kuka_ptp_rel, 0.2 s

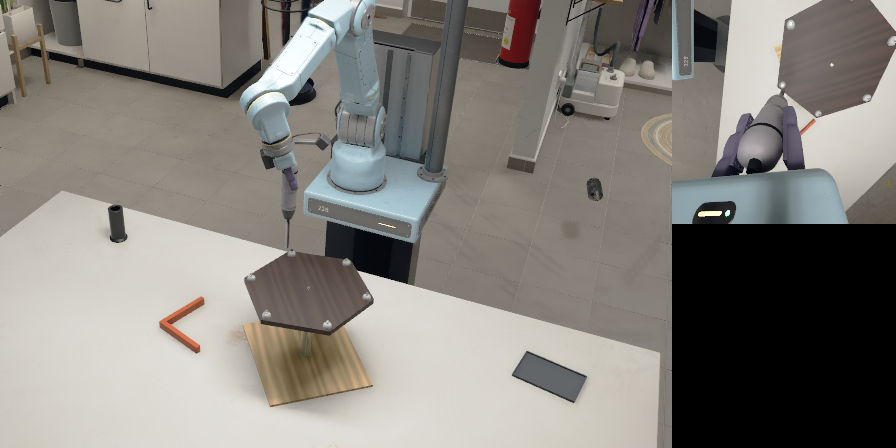R joints -6 23 -16 96 -5 89 16, 518 2 400, -16 27 -95, 86 51 0, 34. Torso joints 589. Base. Camera 1850 564 1266, -79 -27 -56, -36 93 6

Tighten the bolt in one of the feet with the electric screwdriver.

PTP_REL {A1 -0.50, A2 -0.22, A3 0.10, A4 0.64, A5 0.35, A6 -0.69, A7 0.66}
GRIP(0.5)
